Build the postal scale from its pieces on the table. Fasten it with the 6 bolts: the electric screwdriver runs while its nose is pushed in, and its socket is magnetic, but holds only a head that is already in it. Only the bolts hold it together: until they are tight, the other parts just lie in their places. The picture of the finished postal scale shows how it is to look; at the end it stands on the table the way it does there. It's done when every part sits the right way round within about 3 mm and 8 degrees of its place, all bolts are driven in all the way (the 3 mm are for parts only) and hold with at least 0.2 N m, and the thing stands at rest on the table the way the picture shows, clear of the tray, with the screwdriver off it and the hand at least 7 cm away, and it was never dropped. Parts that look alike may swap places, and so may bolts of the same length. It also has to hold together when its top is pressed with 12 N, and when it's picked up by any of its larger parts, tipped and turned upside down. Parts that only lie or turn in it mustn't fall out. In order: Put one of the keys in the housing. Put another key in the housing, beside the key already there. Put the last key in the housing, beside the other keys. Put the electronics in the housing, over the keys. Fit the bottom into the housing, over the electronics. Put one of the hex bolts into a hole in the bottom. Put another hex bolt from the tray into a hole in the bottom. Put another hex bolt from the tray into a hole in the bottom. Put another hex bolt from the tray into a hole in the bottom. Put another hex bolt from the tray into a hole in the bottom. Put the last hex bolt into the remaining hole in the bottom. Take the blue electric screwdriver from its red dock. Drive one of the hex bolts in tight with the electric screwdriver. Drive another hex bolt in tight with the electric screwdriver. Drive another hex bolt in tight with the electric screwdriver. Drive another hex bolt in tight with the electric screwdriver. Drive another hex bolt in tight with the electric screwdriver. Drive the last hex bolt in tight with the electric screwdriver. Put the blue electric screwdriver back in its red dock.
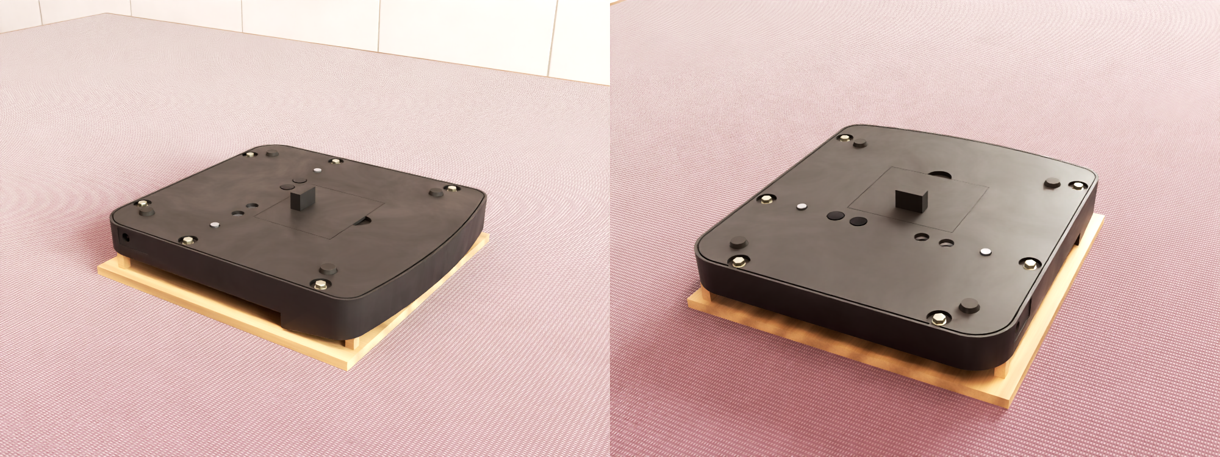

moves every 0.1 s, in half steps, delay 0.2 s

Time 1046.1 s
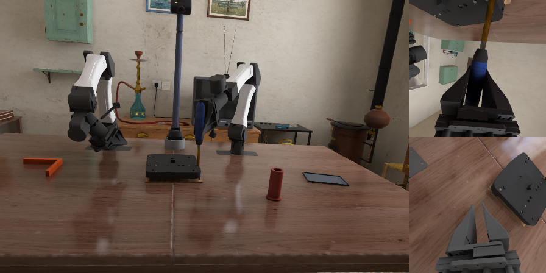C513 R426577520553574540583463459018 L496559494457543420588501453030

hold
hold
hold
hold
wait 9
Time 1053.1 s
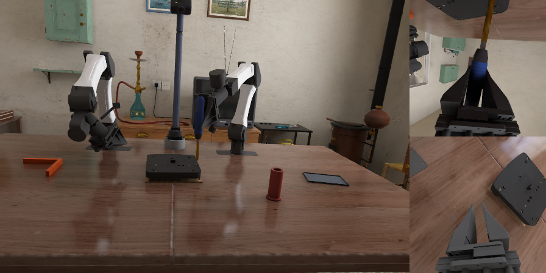C513 R426577520553574540583463459018 L495553495456542421588504452030

L484422486
hold
hold
hold
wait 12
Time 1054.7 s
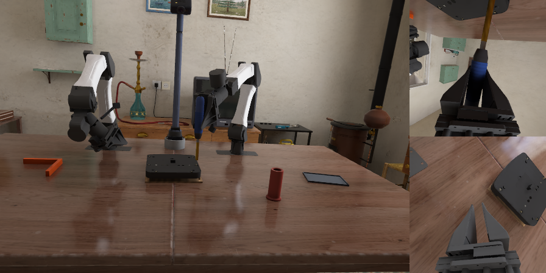C513 R426577520553574540583463459018 L495553495455542421588504452030

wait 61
L486436483479500513500
L487454479479500508500
L483468479
L477476483481502509500
L479480484483502510500
L487482479484500511500
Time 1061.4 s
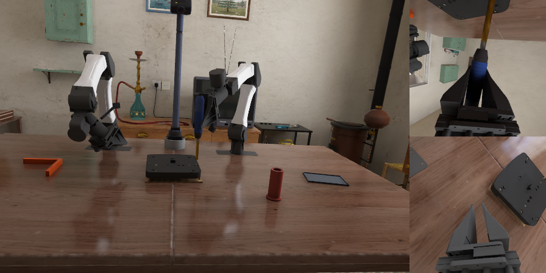C513 R426577520553574540583463459018 L495553495455541421588503452030

L496474474
L497468472484496512500
L496464474
L494464473
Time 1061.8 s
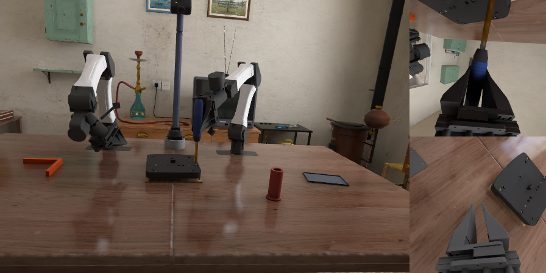C513 R426577520553574540583463459018 L495557495455543421588503452030

L493464475
L493466477
L492466479
L490466483487500510500
